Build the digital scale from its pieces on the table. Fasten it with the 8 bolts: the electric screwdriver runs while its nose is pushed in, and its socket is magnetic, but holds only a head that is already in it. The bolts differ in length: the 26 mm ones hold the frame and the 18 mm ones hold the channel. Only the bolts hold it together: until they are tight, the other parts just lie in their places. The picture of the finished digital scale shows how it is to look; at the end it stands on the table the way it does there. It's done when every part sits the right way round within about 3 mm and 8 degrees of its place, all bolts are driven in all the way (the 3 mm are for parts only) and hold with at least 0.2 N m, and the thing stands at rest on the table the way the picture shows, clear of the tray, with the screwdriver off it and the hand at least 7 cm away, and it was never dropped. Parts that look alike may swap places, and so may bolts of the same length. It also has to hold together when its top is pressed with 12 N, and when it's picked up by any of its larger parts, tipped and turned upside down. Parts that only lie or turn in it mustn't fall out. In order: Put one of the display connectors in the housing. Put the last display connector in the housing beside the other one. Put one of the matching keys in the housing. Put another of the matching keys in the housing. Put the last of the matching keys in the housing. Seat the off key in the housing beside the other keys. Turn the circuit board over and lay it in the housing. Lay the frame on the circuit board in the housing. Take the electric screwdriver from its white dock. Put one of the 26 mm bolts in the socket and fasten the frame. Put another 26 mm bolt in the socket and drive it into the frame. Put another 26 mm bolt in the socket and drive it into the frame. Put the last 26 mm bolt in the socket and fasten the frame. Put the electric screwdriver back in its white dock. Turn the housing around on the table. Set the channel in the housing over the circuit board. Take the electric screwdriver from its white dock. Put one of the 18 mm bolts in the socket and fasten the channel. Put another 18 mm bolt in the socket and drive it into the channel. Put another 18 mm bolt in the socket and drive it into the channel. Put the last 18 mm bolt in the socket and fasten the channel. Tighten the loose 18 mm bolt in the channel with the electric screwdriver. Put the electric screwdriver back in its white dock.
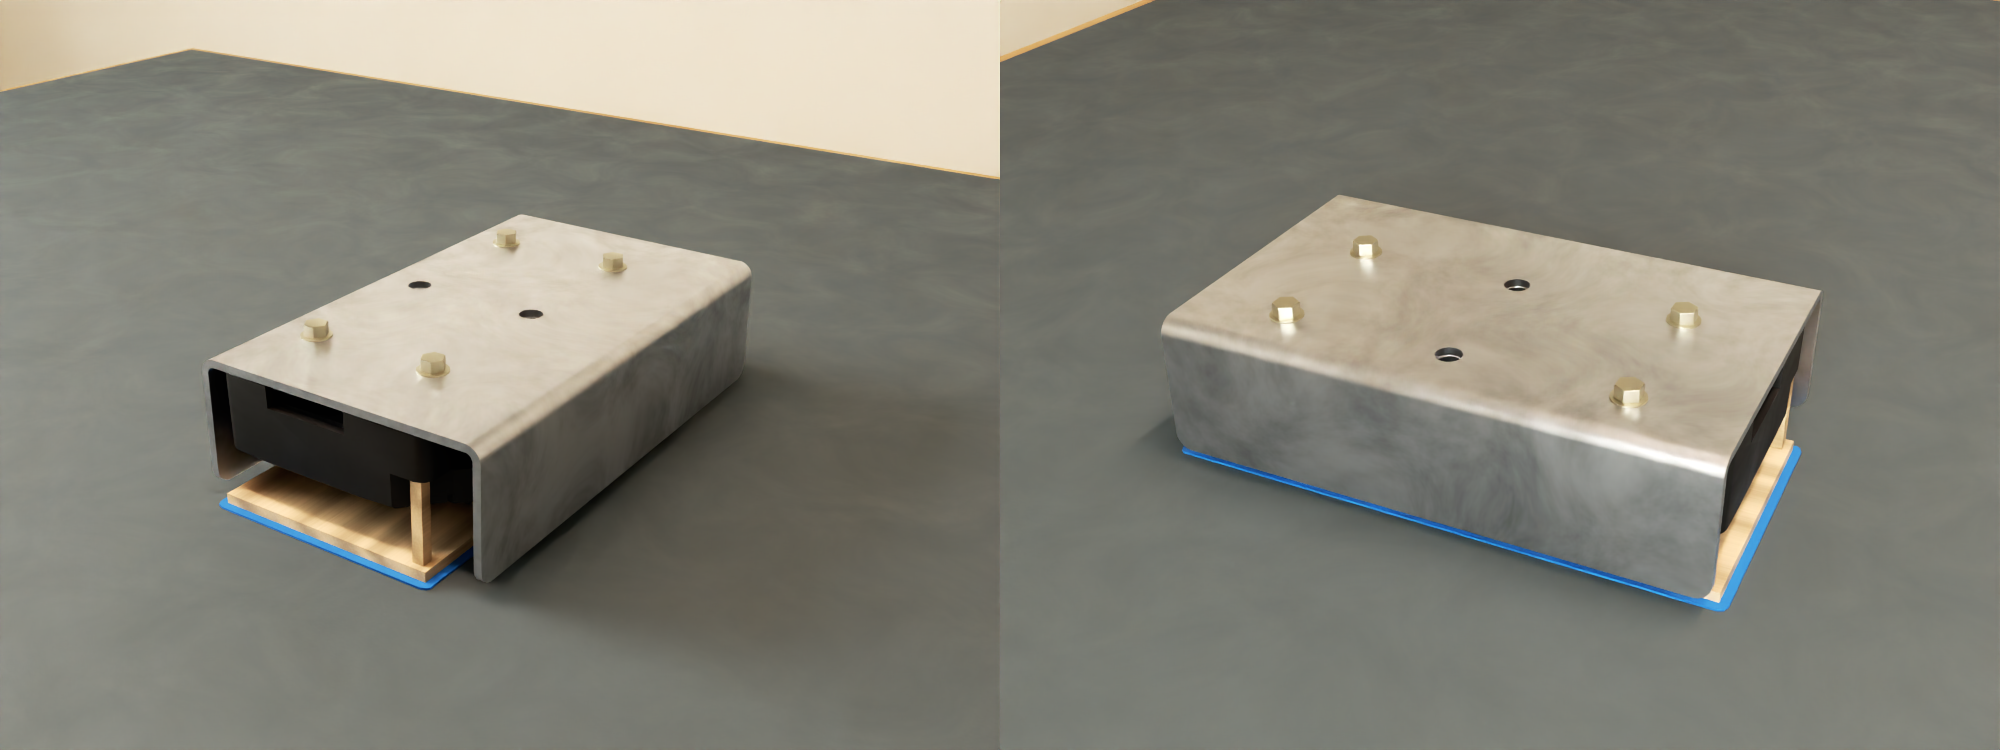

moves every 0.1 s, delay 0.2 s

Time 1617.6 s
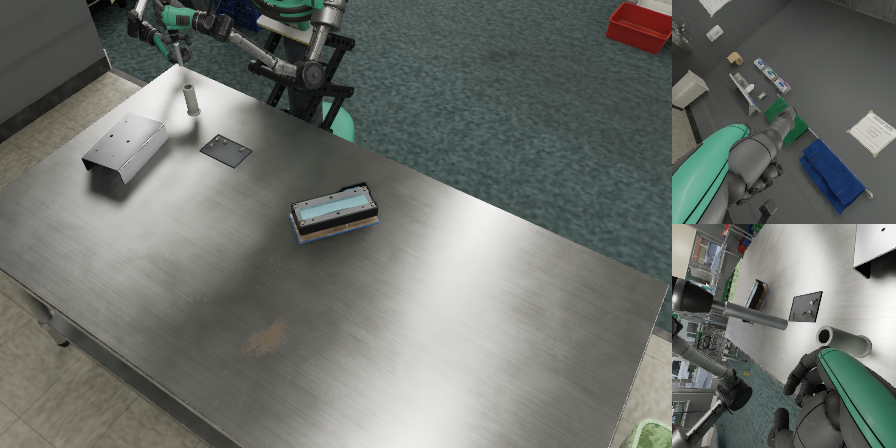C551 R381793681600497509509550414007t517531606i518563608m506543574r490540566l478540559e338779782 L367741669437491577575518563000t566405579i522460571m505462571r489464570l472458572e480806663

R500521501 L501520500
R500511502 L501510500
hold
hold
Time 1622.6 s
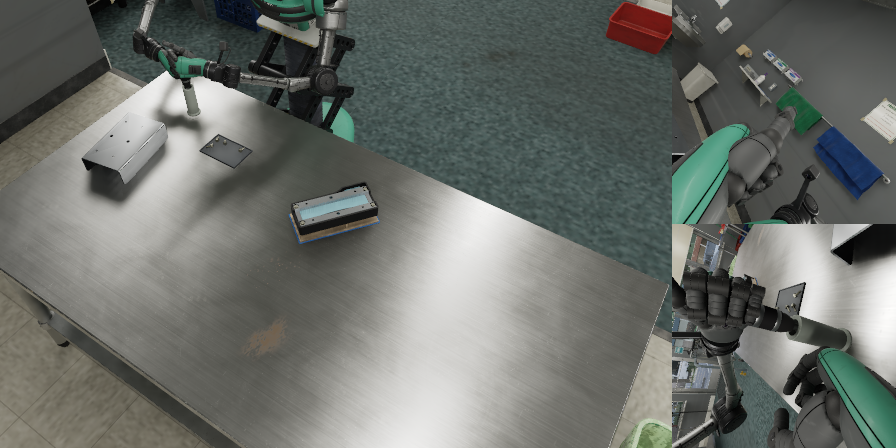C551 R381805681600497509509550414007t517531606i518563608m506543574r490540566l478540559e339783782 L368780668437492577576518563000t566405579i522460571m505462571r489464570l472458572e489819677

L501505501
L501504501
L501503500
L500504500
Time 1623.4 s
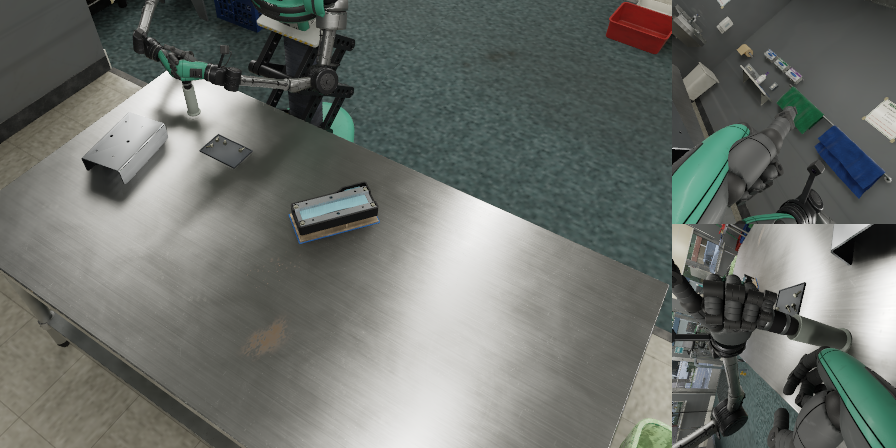C551 R381805681600497509509550414007t517531606i518563608m506543574r490540566l478540559e339783782 L368783668437492577576518563000t566405579i522460571m505462571r489464570l472458572e489820679

L500499499
hold
hold
hold
hold
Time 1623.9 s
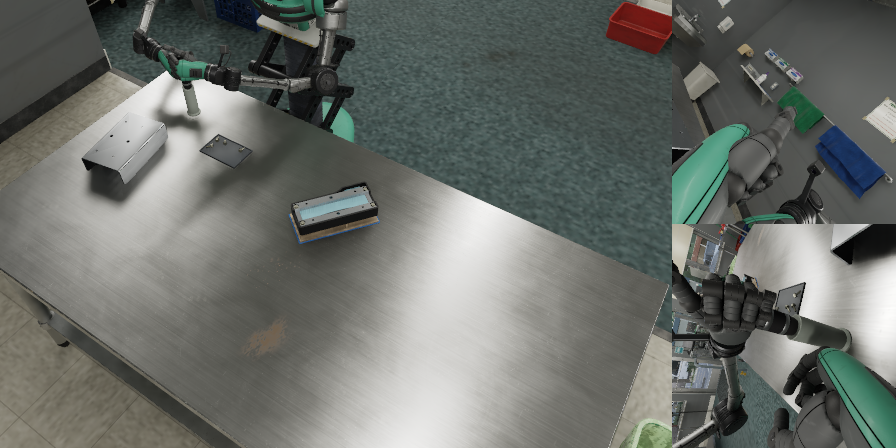C551 R381805681600497509509550414007t517531606i518563608m506543574r490540566l478540559e339783782 L368783668437492577576517563000t566405579i522460571m505462571r489464570l472458572e489820679

L500500499500500500500i500500497m500499496r499499497l500500499
Li500495509m500494511r500496507l500497504
Li500478527m500475532r499478525l499484514
Li501467530m500459537r498464533l498476516
Li501467520m500463525r498464525l497479512
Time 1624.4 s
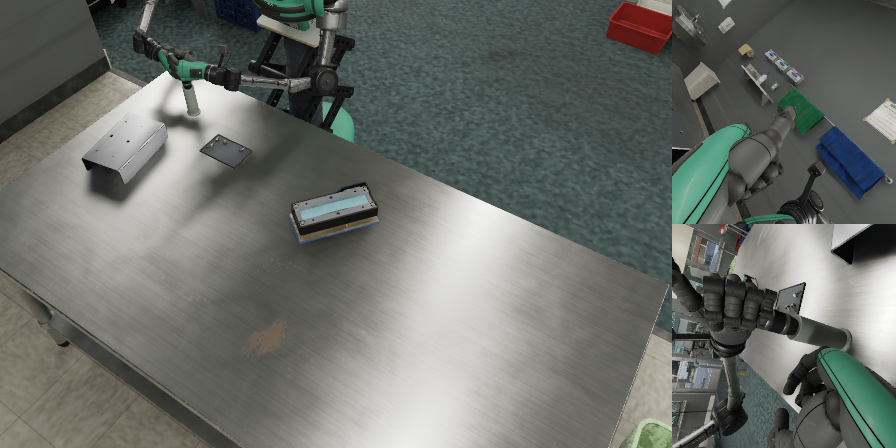C551 R381805681600497509509550414007t517531606i518563608m506543574r490540566l478540559e339783782 L368783668437492577575517563000t565405579i522454584m505455586r489458581l471454579e489820679

Li501480507m500479508r499482509l498489505
Li501490502m500491502r500490502l499495502
hold
L501499500501500501500
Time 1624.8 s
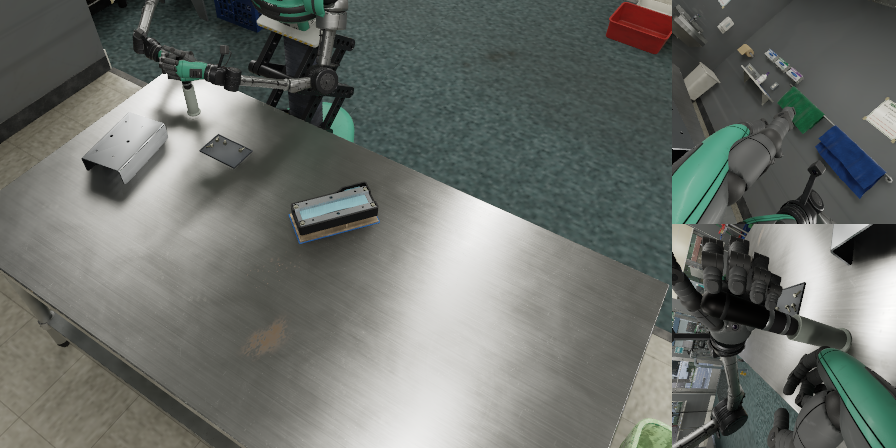C551 R381805681600497509509550414007t517531606i518563608m506543574r490540566l478540559e339783782 L368783668437492577575517563000t565404579i523421604m505418611r487425605l469433591e489820679

L504498499503501501500t499500501m500499500
L507496498505501501500
L508495498505500502500
L507494498505500502500
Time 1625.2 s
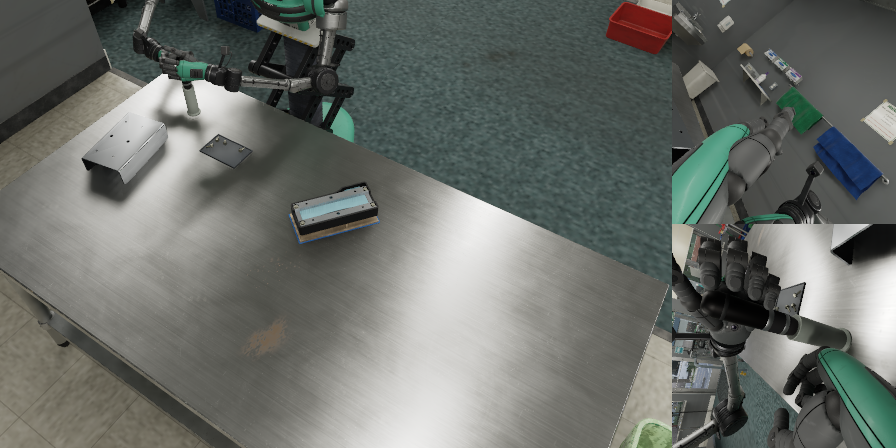C551 R381805681600497509509550414007t517531606i518563608m506543574r490540566l478540559e339783782 L369782667438488577576516563000t564404580i523419605m505416611r487421606l469432591e490821680

L506491499505500501500t501500499
L505487499504500501500
L503479500
L501470500
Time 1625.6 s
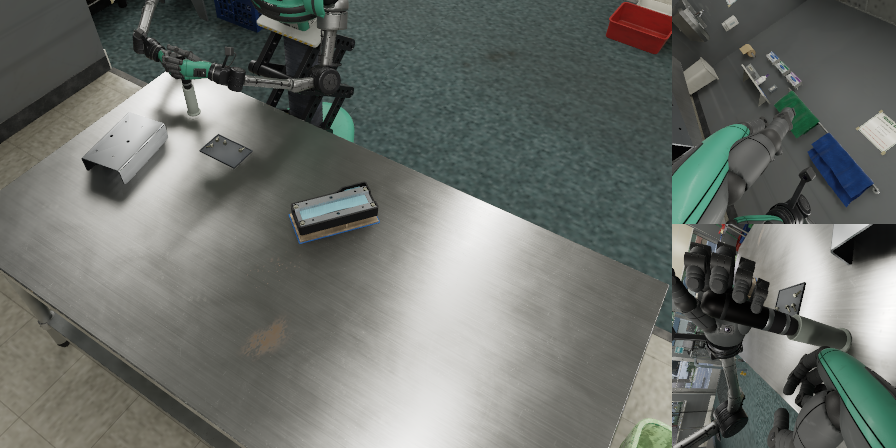C551 R381805681600497509509550414007t517531606i518563608m506543574r490540566l478540559e339783782 L372778666438482576575513564000t564404580i523419605m505416611r487421606l469432591e491821680

L500466500
L500466501
L500466501
L500467500
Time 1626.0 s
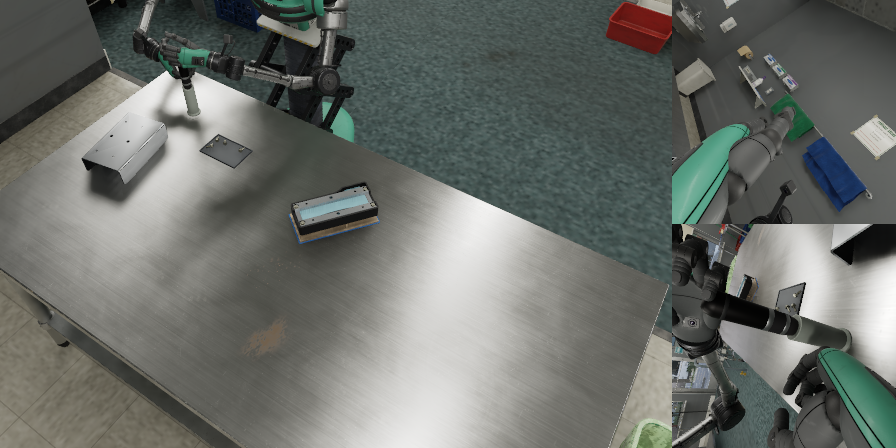C551 R381805681600497509509550414007t517531606i518563608m506543574r490540566l478540559e339783782 L372765667438481576575513564000t565404579i523419605m505416611r487421606l469432591e490817673

L500472500
L500479501
L500489501
hold
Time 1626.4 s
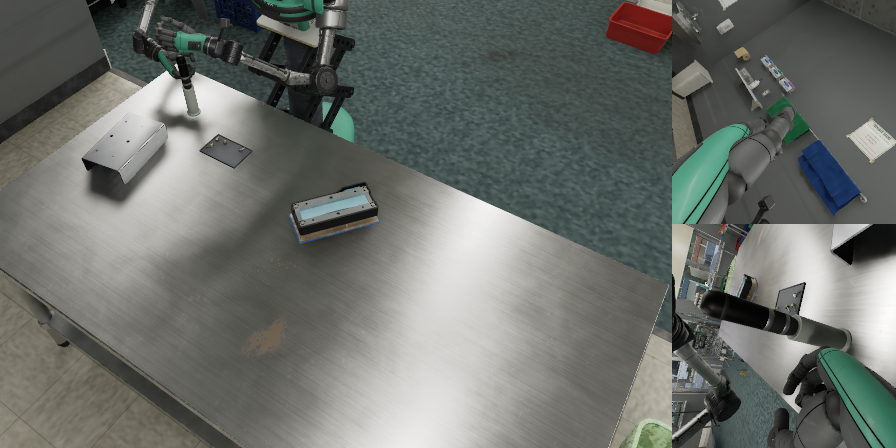C551 R381805681600497509509550414007t517531606i518563608m506543574r490540566l478540559e339783782 L372753667438481576575513564000t565404579i523419605m505416611r487421606l469432591e488812667

hold
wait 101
Lt502502501i500499501
Lt515520511i499489506m500494502r500498501
Lt516555528i499471508m500480503r500486505l500492505
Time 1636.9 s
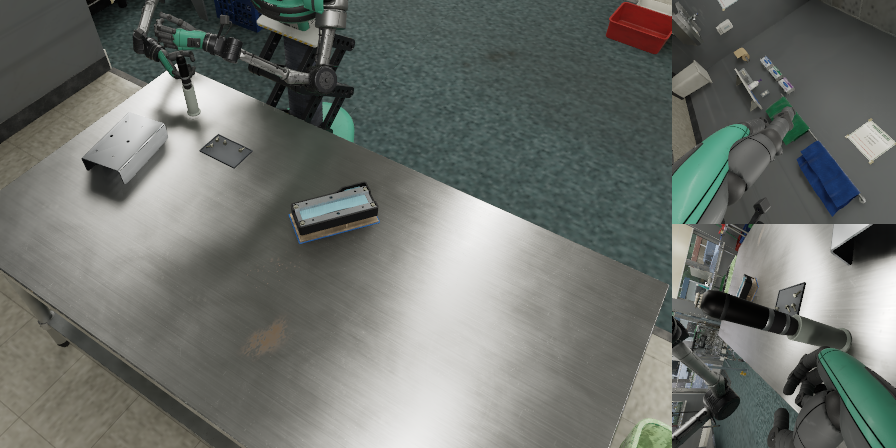C551 R381805681600497509509550414007t517531606i518563608m506543574r490540566l478540559e339783782 L372752667438481576575513564000t565405580i523419605m505416611r487421606l469432591e488812667

Lt492587535i498463503m499471501r500472506l501472508
Lt451600521i498468496m499466496r501463502l501454499
Lt440577501m499479495r501465495l501457487
Lt454540491i500490496m500485495r500478493l500474484
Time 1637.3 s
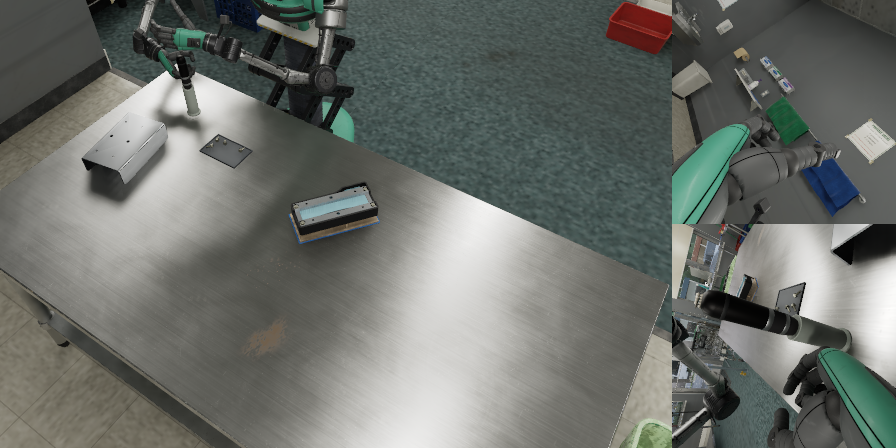C551 R381805681600497509509550414007t517531606i518563608m506543574r490540566l478540559e339783782 L372752667438481576575513564094t561492618i521380611m504385613r487392612l469401600e488812667

Lt480519490r500489494
Lt492508494
Lt499504497
Lt500501498
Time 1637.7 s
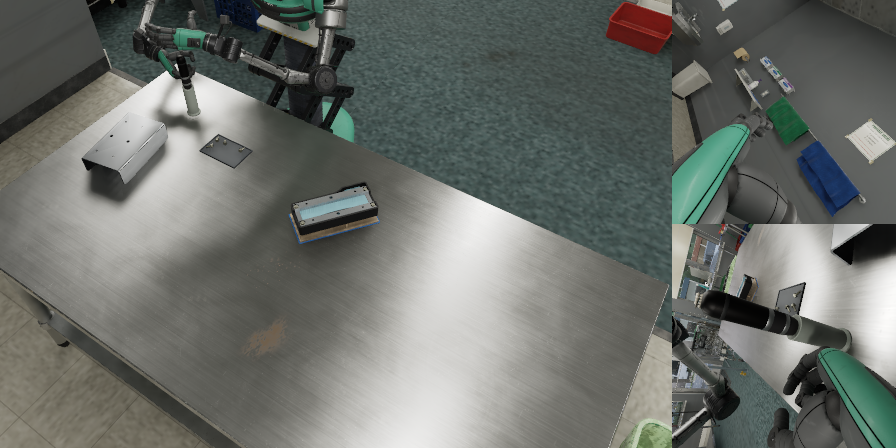C551 R381805681600497509509550414007t517531606i518563608m506543574r490540566l478540559e339783782 L372752667438481576575513564096t516536609i521370607m504370608r488370605l469375584e488812667

R500498500500500501500 L503499498499499498500t499496503i500504504m500504504r500504503l501503503
R497495500499500505500 L512496493496495495500t499491507i500510508m500509508r500509508l502507508
R494492500499499509500 L521494487492491491500t499491508i500504503m500502502r500506506l502504505
R491488500499499514500 L530492481488487486500t500492504i500504502m500502500r500505505l501504505
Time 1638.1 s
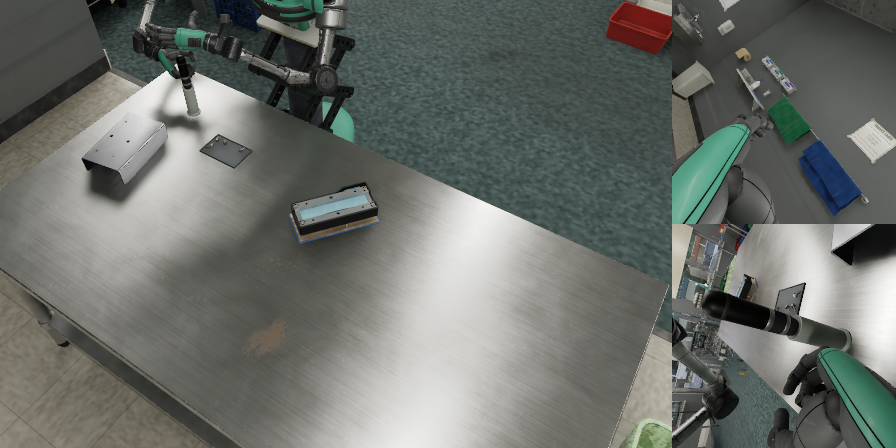C551 R381805681600500509508550414007t517531606i518563608m506543574r490540566l478540559e339782782 L374752665435485575574512567096t515532610i521374611m504374613r488373608l470378587e491810665

R488484501498499517500 L535491476486484483500t500484508i499509504m500505501r500504503l501503503
R487482501498498519500 L536492474486484482500t501473510i499515506m500509503
R486482501498498520500 L533495475487484481500
R487483501498498520500 L529499475488484481500t501482504i500508503m500505502r500502501l500502501
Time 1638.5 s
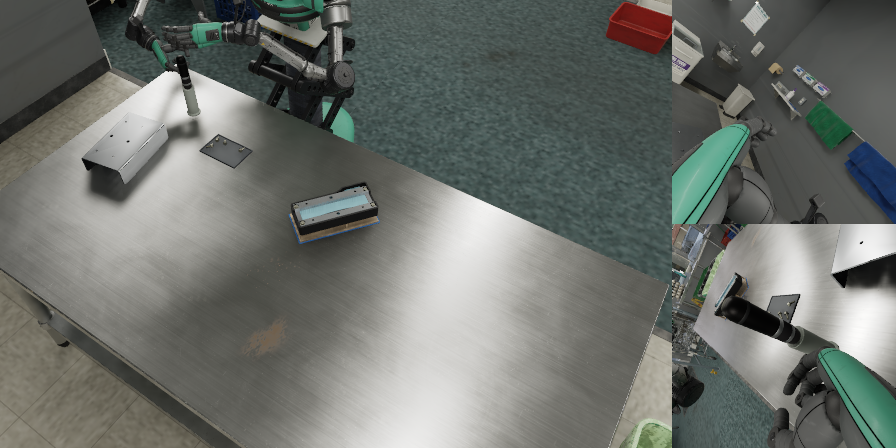C551 R376799681596525511498548412007t517531606i518563608m506543574r490540566l478540559e337776782 L388750655420515558560510580096t515513621i521386616m504380615r488380613l472383592e506800655

R488483501497499519500 L524502475489484480500t500488502i500505503m500504502
R488482501497498519500 L519507474490484479500t500491501i500505503m500504503l500501501
R487482501498498520500 L515512474491484478500t500497500m500504503
R487483500498498520500 L512518473493484477500t499531491i501488497m500495501
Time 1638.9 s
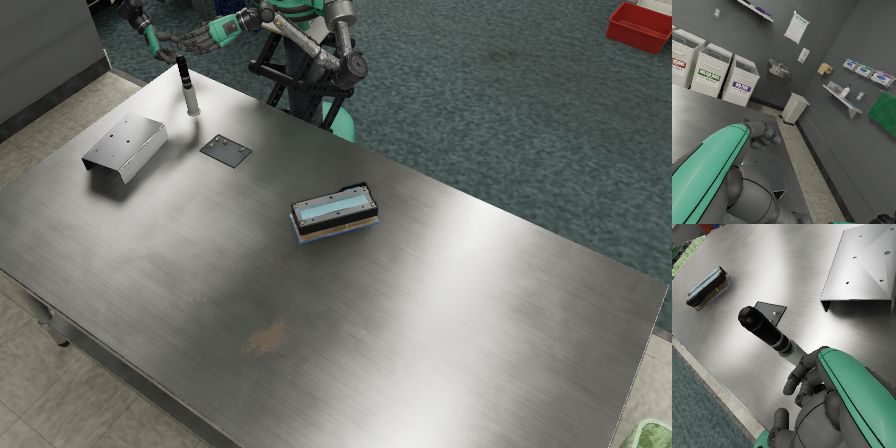C551 R369793681585552511486541410007t517531606i518563608m506543574r490540566l478540559e335769783 L399752643418548533541508591087t516493626i520395621m504387617r488381614l472385593e513788649

R487484499498498520500 L509522471494483477500t499530492i501489498m500496501r500503502l500502502
R489484499497498519500 L505525471496483477500m500498501l500502502
R489484500497498519500 L501529471497484477500l500502502
R489484500497498520500 L497534470498484477500
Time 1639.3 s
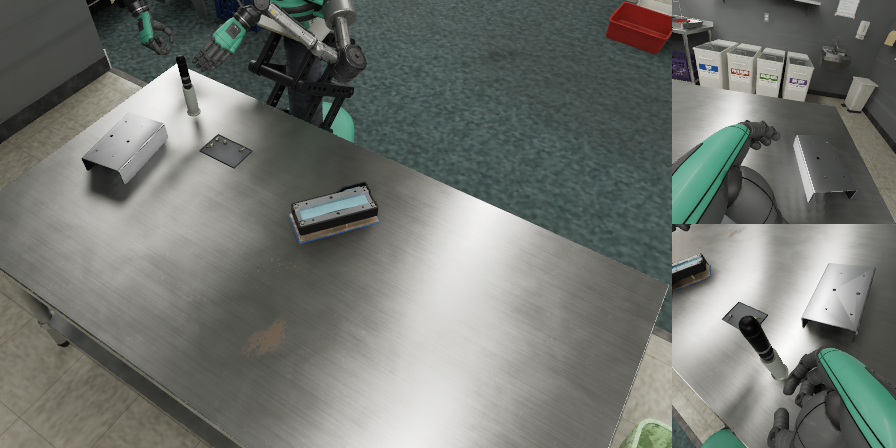C551 R363787681565575511478532408007t517531606i518563608m506543574r490540566l478540559e335764781 L404762629434575509519505598096t515520619i521385619m504384619r488384616l472386595e509779645

R489484499497497520500e499487497 L494538470500484477500e470489496
R489484499496497519500 L490541471502485479500
R490485498496497519500 L488542471503486480500
R491485496496497519500 L486544471504486480500
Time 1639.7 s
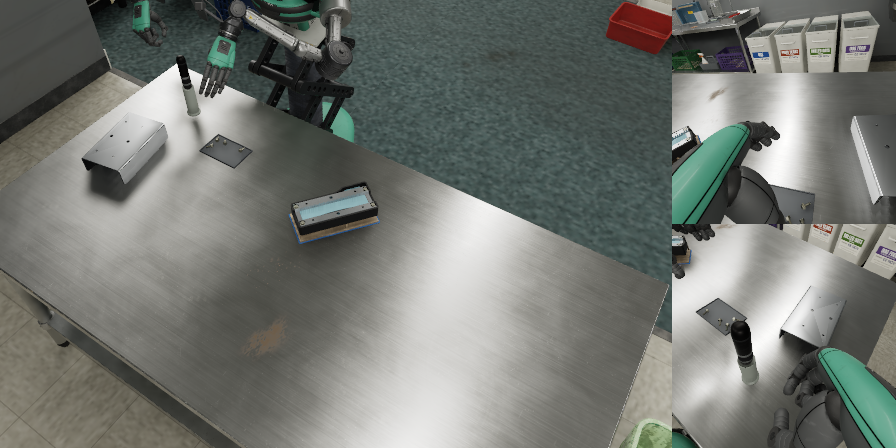C551 R357780681540591508473520406007t517531606i518563608m506543574r490540566l478540559e334759780 L403779615462592497496501600096t515521618i521385619m504385620r488384616l472387596e497775644

R492485494496496519500 L486545471504486481500
R492486492496495518500 L486546472503487482500
R494488491496495515500 L488543477503489484500
R496491491497496511500 L493534487502493491500
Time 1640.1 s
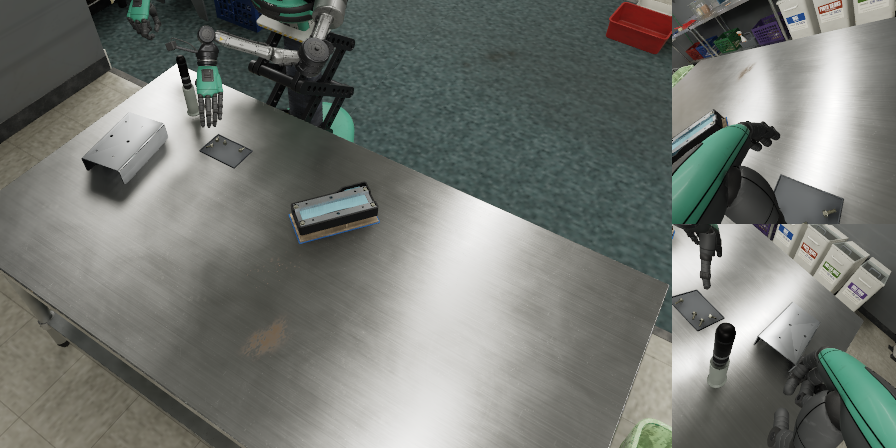C551 R352774678512599503475506403007t517531606i518563608m506543574r490540566l478540559e334757777 L399799602491600499475499597096t515521618i521385619m504385620r488384616l472387596e478773646

R498494494498497508500 L497525495500497496500e490502505
R500496497 L499514499
hold
L499500501
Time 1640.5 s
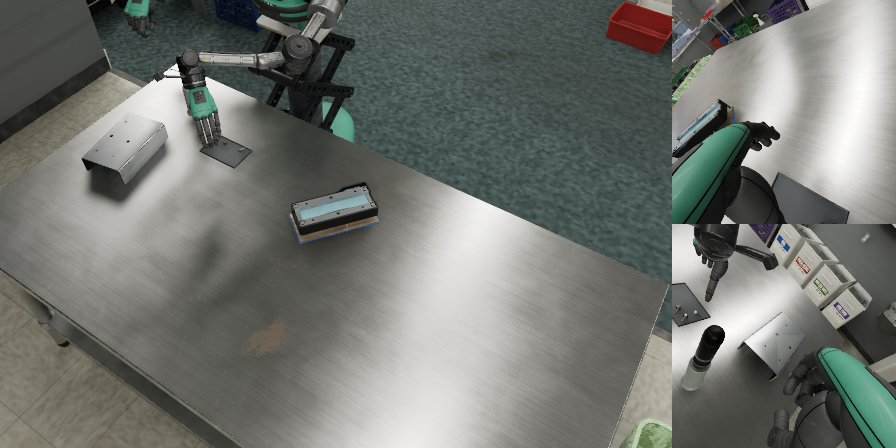C551 R350771675500600500479500402007t517531606i518563608m506543574r490540566l478540559e334756775 L398810598500600500468500595096t515521618i521385619m504385620r488384616l472387596e471773649

hold
hold
hold
B500503500
B500509500
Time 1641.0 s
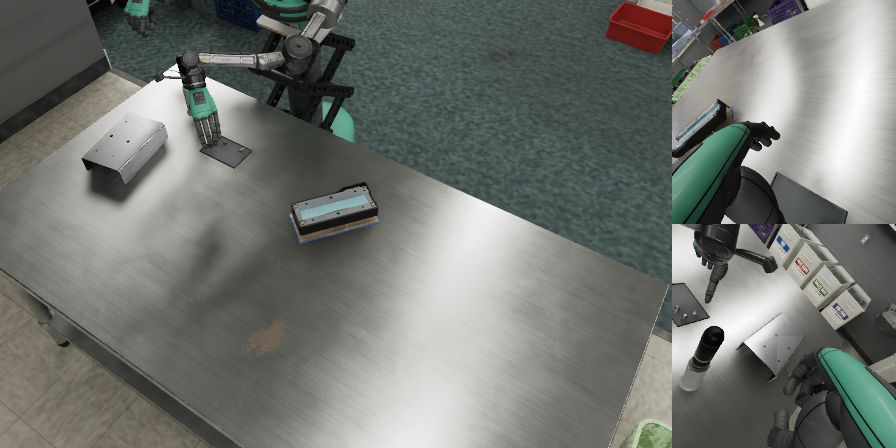C551 R350771675500600500479500402007t517531606i518563608m506543574r490540566l478540559e334756774 L398810599500600500468500595096t515521618i521385619m504385620r488384616l472387596e471774649

B500517500
B500525500
B500533500
B500540500
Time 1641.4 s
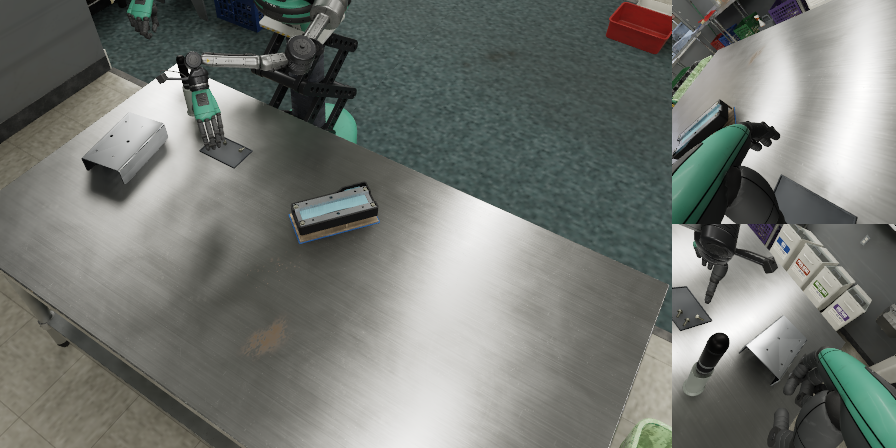C551 R355772671500600500479500402007t517531606i518563608m506543574r490540566l478540559e340756771 L403810595500600500468500595096t515521618i521385619m504385620r488384616l472387596e476774645

B499547500
B499553500
B500558500
B500562500
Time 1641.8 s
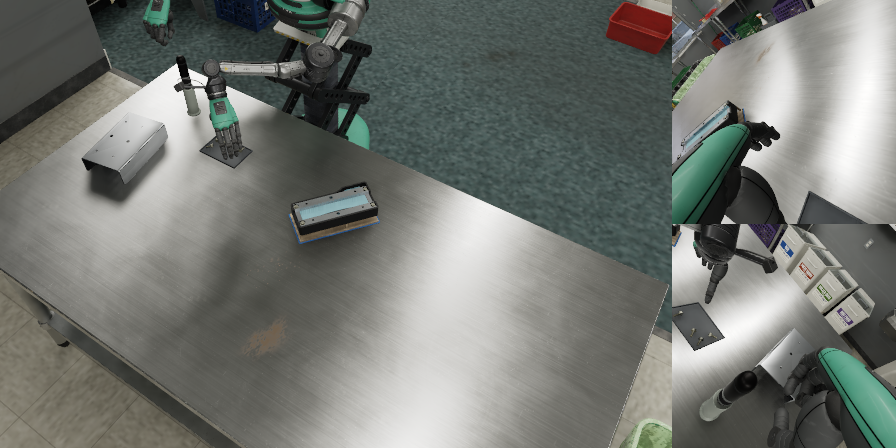C551 R372772660500600500479500402007t517531606i518563608m506543574r490540566l478540559e357756760 L420810584500600500468500595096t515521618i521385619m504385620r488384616l472387596e493774634

B499565500
B499567500
B500568500
B500568500
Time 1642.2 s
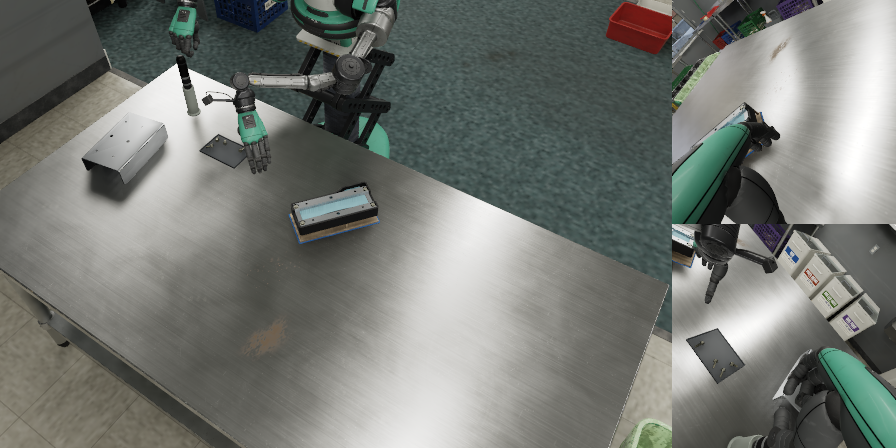C551 R396772644500600500479500402007t517531606i518563608m506543574r490540566l478540559e380756744 L444810568500600500468500595096t515521618i521385619m504385620r488384616l472387596e517774618

B499567500
B499566500
B500563500
B500559500
